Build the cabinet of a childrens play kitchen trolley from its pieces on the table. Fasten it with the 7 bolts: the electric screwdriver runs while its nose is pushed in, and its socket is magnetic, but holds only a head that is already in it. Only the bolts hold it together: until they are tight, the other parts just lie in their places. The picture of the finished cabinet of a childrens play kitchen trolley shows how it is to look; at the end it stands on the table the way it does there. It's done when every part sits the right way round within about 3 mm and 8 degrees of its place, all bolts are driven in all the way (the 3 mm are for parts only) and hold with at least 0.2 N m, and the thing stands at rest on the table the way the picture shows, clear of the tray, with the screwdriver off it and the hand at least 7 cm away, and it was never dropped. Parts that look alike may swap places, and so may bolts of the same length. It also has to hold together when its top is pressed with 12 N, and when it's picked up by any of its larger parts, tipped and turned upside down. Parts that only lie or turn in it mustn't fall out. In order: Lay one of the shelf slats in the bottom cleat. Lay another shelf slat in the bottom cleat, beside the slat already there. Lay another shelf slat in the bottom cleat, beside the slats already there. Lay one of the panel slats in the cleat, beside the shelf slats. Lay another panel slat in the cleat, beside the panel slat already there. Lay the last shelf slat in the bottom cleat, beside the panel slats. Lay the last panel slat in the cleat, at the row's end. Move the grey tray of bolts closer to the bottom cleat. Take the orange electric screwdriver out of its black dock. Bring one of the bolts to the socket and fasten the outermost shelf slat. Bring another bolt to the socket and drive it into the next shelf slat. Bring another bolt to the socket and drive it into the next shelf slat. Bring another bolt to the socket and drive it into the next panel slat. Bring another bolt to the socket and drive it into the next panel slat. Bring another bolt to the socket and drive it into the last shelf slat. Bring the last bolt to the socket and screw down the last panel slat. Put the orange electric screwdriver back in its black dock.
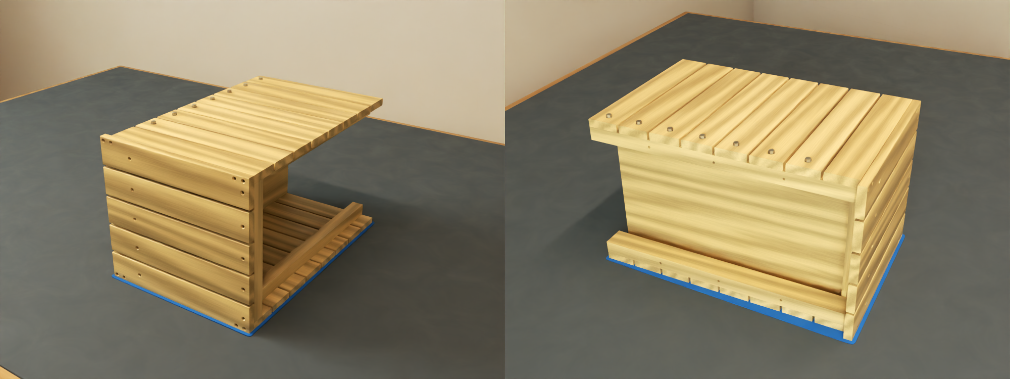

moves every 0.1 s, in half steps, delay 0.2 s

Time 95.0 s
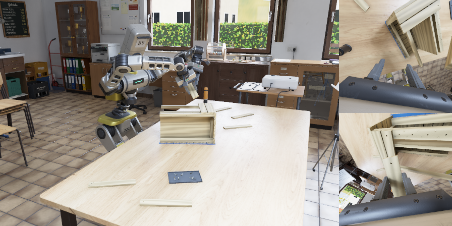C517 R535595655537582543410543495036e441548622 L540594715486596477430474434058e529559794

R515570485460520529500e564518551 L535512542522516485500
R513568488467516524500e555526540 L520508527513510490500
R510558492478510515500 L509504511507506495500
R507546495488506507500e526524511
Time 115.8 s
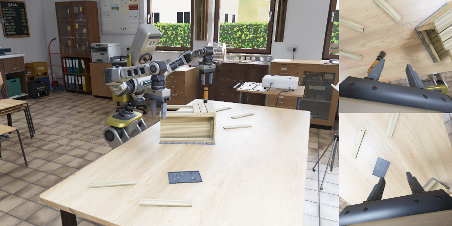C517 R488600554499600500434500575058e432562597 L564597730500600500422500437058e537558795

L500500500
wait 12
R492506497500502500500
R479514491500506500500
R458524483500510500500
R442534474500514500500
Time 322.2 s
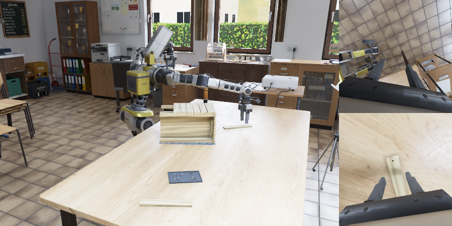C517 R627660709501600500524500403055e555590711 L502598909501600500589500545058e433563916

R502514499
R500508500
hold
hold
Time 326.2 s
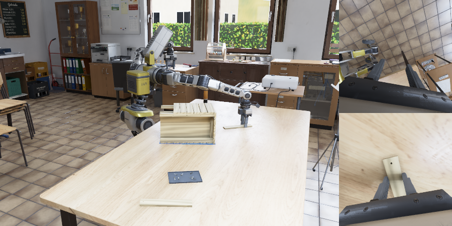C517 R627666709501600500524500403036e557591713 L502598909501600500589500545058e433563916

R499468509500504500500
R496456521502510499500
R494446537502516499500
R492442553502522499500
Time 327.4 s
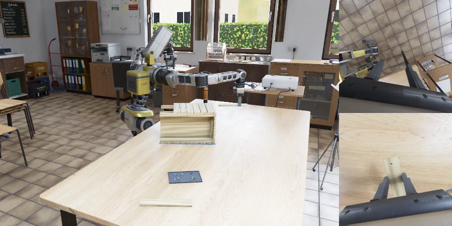C517 R623635737505600504482505402036e552586708 L502598909500600500589500545058e433563916

R490438571504530500500
R490436571506530500500
R490434571506530500500
R490434571506530500500
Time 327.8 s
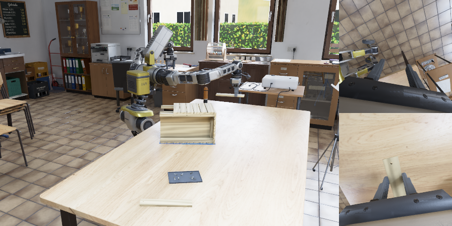C517 R620621752507600507460509409036e555583712 L502598909501600500589500545058e433563916

R490436569506528500500
R489442563506526500500
R492450553505524502500e510468530
R495464541504518500500
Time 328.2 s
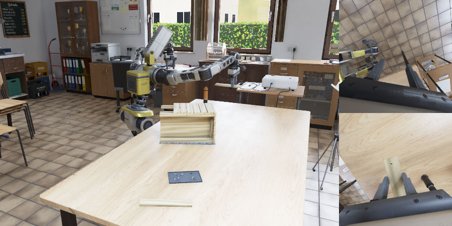C517 R618607767509599509442513420036e559577718 L502598909501600500589500545058e433563916

R496476528503512501500
R497488514503506501500
hold
hold
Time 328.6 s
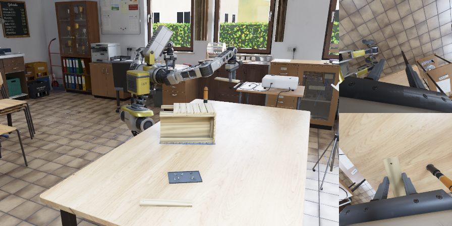C517 R617600775510599511432514428036e561571724 L502598909501600500589500545058e433563916

R500500500
hold
B499500498
R499500492500502500500 L506500498500502500500 B496500491
R496500476500504500500 L517500493500504500500 B491500480
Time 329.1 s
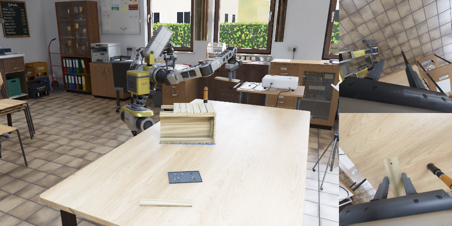C517 R617600775510599511432515428036e561571724 L503598909501600500589500545058e433563916

R493500457500508500500 L528498484500506500500 B486500469
R491498447500510500500 L535498479500508500500 B482501458
R489498446500508500500 L535500479500510500500 B478501449
R486500450500508500500 L532500478500510500500 B474501441
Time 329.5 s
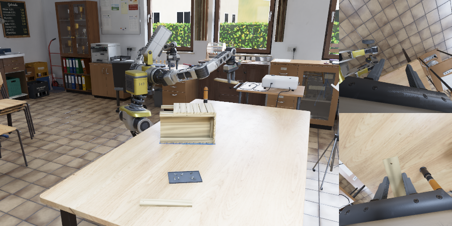C517 R610600755511599510424515436036e553573713 L511598901500600500593500536058e440562915

R484500455500508500500 L529498477502508499500 B470502434
R483498459500508500500 L525500477501508497500 B468502428
R484498467500506500500 L518500482499506498500 B467502424
R486500476500504500500 L514500486500504500500 B466503422
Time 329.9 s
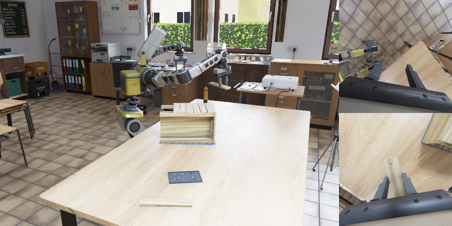C517 R586600711513599507411515457036e523576686 L526598877500600500599500511058e459561906

R489500485500504500500 L509500490500504500500 B465503421
R492498492 L502500495 B466503422
B467502424
R504500505 L500500504500498500500 B469502428
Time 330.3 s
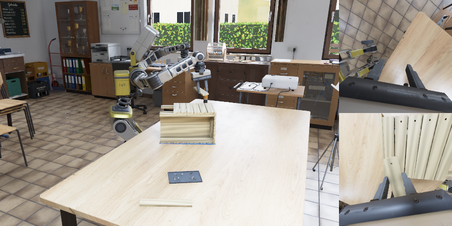C517 R546599671515599503403515482036e479578664 L532598847500600499599500484058e475560892

R512500513498498501500 L496500510 B471502434
R520500518498496501500 L492500518500496500500 B474502441
R526498522500494500500 L493502525500494500500 B477501449
R531498524500492500500 L492500529500492500500 B482500458
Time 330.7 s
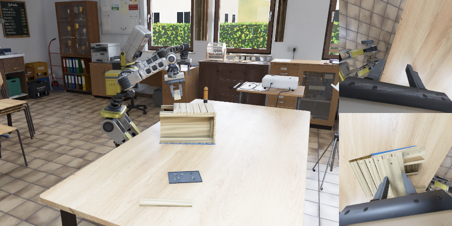C517 R508600649515599500401515502036e439578654 L529598824500600500594500465058e483560879

R537500526500492500500 L490500534500492500500 B487500468
R543500530500492500500 L490502539500492500500 B491500480
R548500532500490500500 L489502541500490500500 B496500491
R548500532500490500500 L489500541500490500500
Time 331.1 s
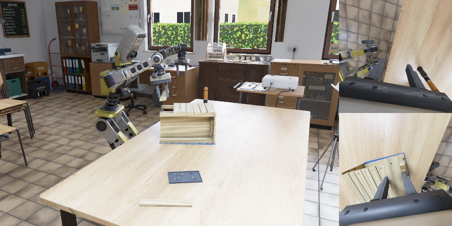C517 R492600644515599499401515508036e419575654 L524598817500600500591500459058e484561874

R539500525500492500500 L492500534500492500500
R524500516e516486508 L494500522
R509498507500498500500 L495498509500498500500
L499500503
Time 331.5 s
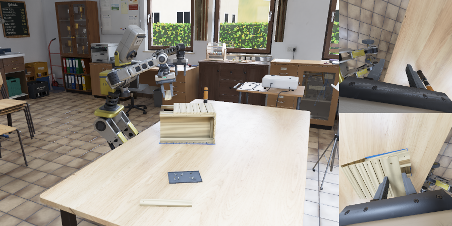C517 R499600650515599500401515503036e424573656 L522598824501600500593499464058e481563880

R503500501 L500500500
hold
hold
hold
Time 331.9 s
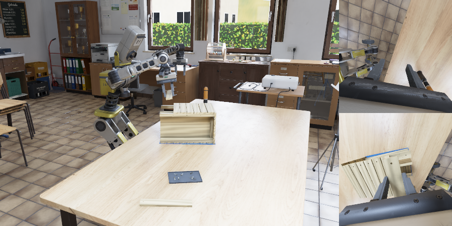C517 R500599650515599500401515502036e425571657 L522598825501600500594499465058e480564881

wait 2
R500506500
R500518500
R503536501
R504554500
R503562501
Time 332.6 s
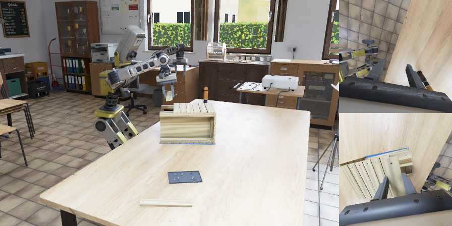C517 R500602650515599500401515502036e424572657 L522598825500600500594499465058e480564881

R499558503
R499542503
R500526500
R500514500
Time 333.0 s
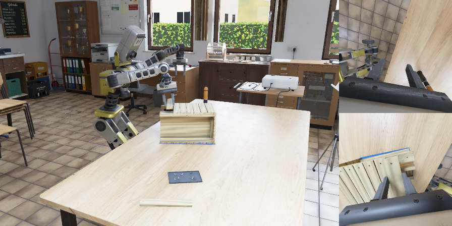C517 R500615651514599500401514502036e422576655 L522598825500600500594499465058e480564881

R500506500
hold
hold
hold
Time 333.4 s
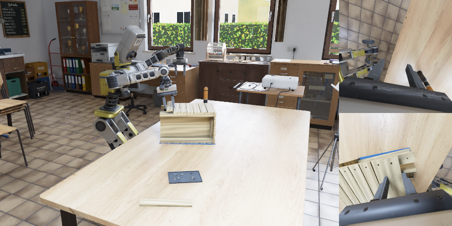C517 R501617651515599500401515502036e422578655 L522598825500600500594499465058e480564881

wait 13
R500504500
R498506501
R498508501
R500506500501500497500
R500504500
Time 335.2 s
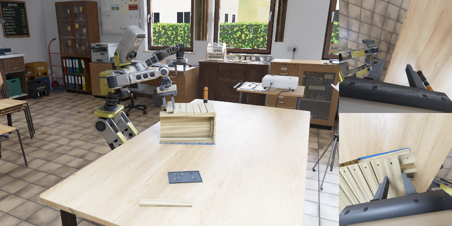C517 R501618651515599500401515502036e422578655 L522598825500600500594499465058e480564881

R500502500
hold
hold
hold
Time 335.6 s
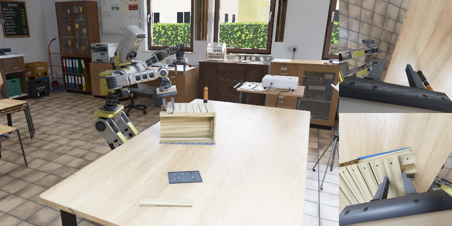C517 R501619651516599500401516502036e421578654 L522598825500600500594499465058e480564881

hold
hold
hold
hold
hold
hold
hold
hold
hold
hold
hold
hold
hold
R498502501
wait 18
R500502500
hold
hold
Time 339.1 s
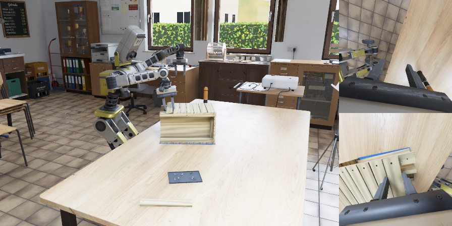C517 R500619651516599500401516502036e421579654 L522598825500600500594499465058e480564881

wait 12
R500500500500500500514
hold
R500500500500500500489
hold
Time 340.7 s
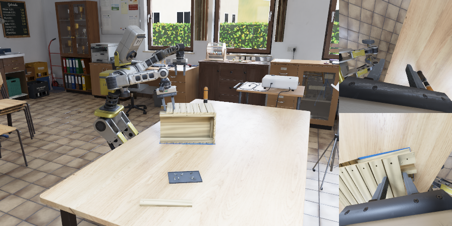C517 R500619651516599500401516502050e421579654 L522598825500600500594499465058e480564881

hold
hold
R500500500500500500505
hold
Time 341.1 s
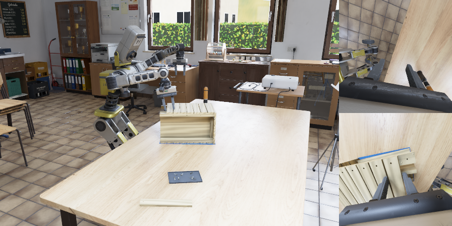C517 R500619651516599500401516502039e421579654 L522598825500600500594499465058e480564881

hold
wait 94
R500496500500500500505 L503500503
R500490500 L508500508500502500500
R500482504 L512502513500506500500
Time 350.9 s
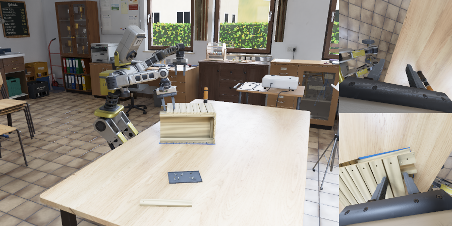C517 R500619651516599500401516502044e421579654 L522598825501600500594499465058e480564881

R501474513499500503500 L518504518500510500500
R501468528500500504500 L524504522500510500500
R499464550500500504500 L528502527500512500500
R497464572500500506504 L529502529500514500500
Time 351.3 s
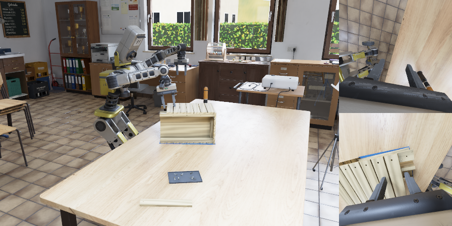C517 R500615653515599500401515502049e421578655 L525598828500600499592499460058e480565881

R499464587501500508500e522470512 L530502531500514500500
R500466595499500509500 L533502534500514500500
R500468595499500509497 L532502536500514500500
R500468595501500508500 L532504535502514499500
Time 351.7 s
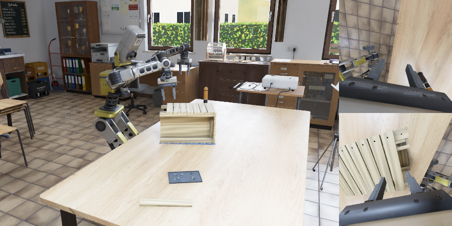C517 R500607669510600500401510502053e425573657 L532599835500600499587500451058e481566881

R499466593501500508500 L529504529501514497500
R498468590501498508500 L524502522499512498500
R498474579501500508500e534466529 L521500519500508500500
R498482564500500506500 L517500515500508500500
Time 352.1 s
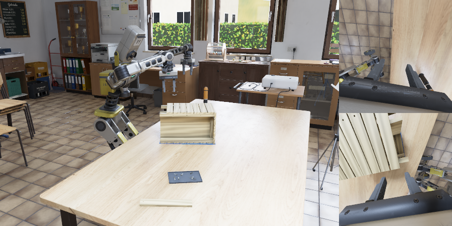C517 R500600689504600499400504502050e433566661 L538599842500600499581499442058e482567881

R498488542 L511500511
R499494524501500502500 L508500508500502500500
R499496509 L503500503502502499500
hold
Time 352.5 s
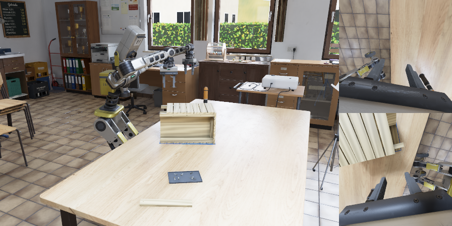C517 R499596701500600499400500502050e439561666 L541599845500600499579499438058e482567880

hold
hold
B500500499
R497500499 L503500497 B499500495
R492500492500502500500 L506500489500502500500 B498500488
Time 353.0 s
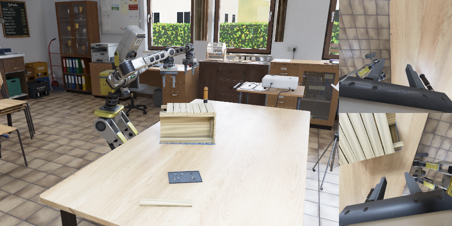C517 R499596702500600499400500502050e440560667 L542599845501600500578499438058e483567880

R487500484500504500500 L508500477500504500500 B497500479
R482502477500506500500 L510500468500506500500 B496500471
R477500477500508500500 L513500462500508500500 B494500464
R476500479500508500500 L512500465500508500500 B493500457
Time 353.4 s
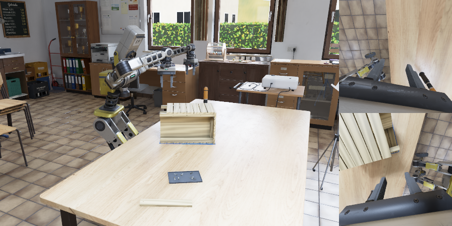C517 R494596697499600499400499507050e433561665 L544599838500600500575499434058e486567876

R477500481500506500500 L508498466500506500500 B492501450
R479500481500506500500 L508500466500506500500 B492501443
R479500485501506502500 L506500467500506500500 B491501438
R478500488501506502500 L503500471500506500500 B490500433
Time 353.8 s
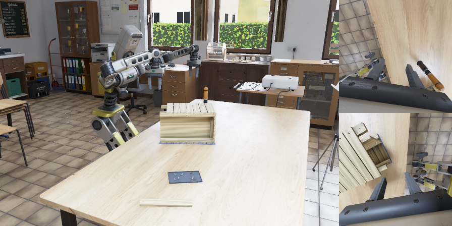C517 R475596683500600499403500525050e410563661 L549599813500600500562500422058e497566859

R480500489500506500500 L500500474499506498500 B489500428
R481498491 L498500475499504498500 B488501424
R482498494500504500500 L498500479500504500500 B488501421
R486498497 L498500484 B488501419
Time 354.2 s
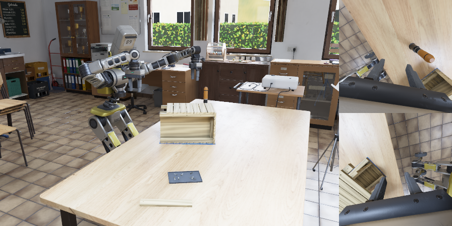C517 R444596670499600500412499548050e377565662 L547600778500600499541500409058e507566834

R490500497500502500500 L497500488500502500500 B488501418
R493500499500502500500 L498500490 B487501417
R496500500 L498498494499502498500 B487501417
R496500500 B488501417
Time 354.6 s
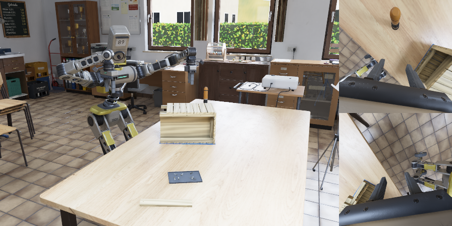C517 R408596665499600500428499569050e341566675 L535600742500600500516500401058e511565806

R500500500 B488501419
R504500500 L503502503 B488501421
R508500499500498500500 L506500508500498500500 B488501425
R510500498 L509500511 B489501428
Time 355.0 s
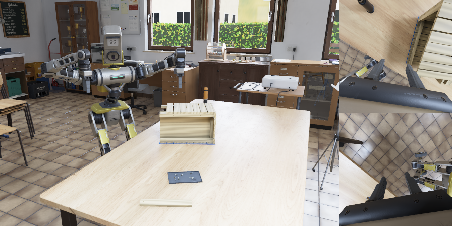C517 R372596670499600500448499585050e310566696 L515599712500600500490500401058e507565781

R514500497500498500500 L512500513500496500500 B490500433
R516500496500496500500 L512500514 B491500438
R517500495500494500500 L515500515500496500500 B492500444
R521498493 L520500518498494501500 B492501450
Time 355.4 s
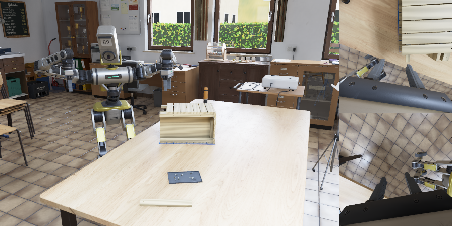C517 R346596681500600500466499594050e290565719 L494599693500600500470500405058e501565762

R524500490501496502500 L523500519499494503500 B493501456
R524500490500494500500 L525500520501494502500 B495500463
R525500487500492500500 L525500520500494500500 B496500471
R527500487500492500500 L526500522500494500500 B497500479
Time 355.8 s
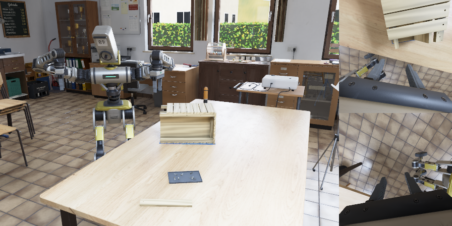C517 R331596690499600501478499597050e281564736 L480599684499600499459499409058e497566751

R530500488500494500500 L531500524500492500500 B498500487
R529500486500494500500 L531502522500492500500
R524502486500494500500 L528502521500494500500
R521500489500494500500 L522500517500496500500
